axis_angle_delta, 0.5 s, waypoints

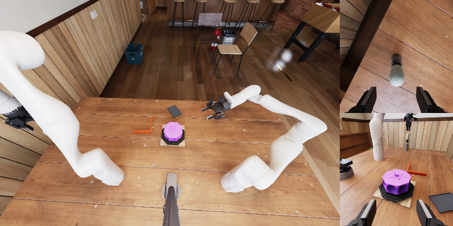R 431 -214 176, -32 89 -33, 94 34 0, 63. L 237 723 257, -1 -1 -100, 50 -87 0, 62. Camera -85 4 819, 62 3 -79, 5 -100 0

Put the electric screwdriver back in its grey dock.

done
